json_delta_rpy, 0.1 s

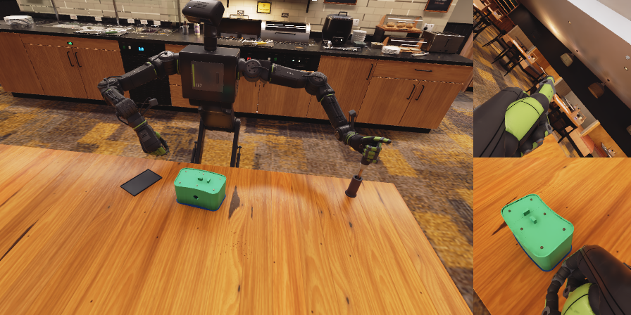R 497 -78 150, -49 39 -78, 84 44 -31, 0, tips 18 40 106, 19 50 108, 7 43 69, -10 41 62, -21 39 57. L 516 693 251, 94 -34 7, -33 -93 -13, 0, tips 55 -100 78, 22 -38 74, 5 -35 72, -11 -33 71, -29 -46 78. Base. Camera 1303 288 748, -80 -8 -59, -13 99 5

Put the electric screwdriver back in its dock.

{"left": {"position": {"x": 0.2, "y": 0.3, "z": -2.2}}}
